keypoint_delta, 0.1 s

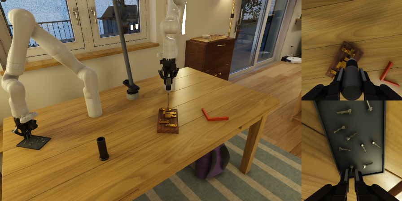R -720 658 842, -15 99 4, -41 -2 -91, 10. L 96 447 1070, -1 100 -1, 90 1 43, 31. Camera 687, -1 48 88, 100 3 0

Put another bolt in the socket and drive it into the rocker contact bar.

R500503500502499504498499496 L500501500473501486529501513
